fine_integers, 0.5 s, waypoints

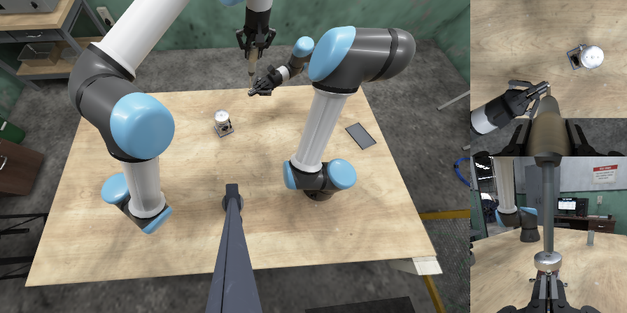R 503 -130 186, -46 88 -12, 89 46 0, 2. L 492 -110 400, 1 0 -100, 0 100 0, 37. Camera -103 -4 839, 38 -2 -92, -6 -100 0
50294,-12984,18592,-9134,-15019,-8044,181,49238,-11013,39965,15,31292,69,3722

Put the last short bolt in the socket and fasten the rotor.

50286,-12993,18585,-9127,-15018,-8041,0,49254,-11034,37797,17,31287,63,2780
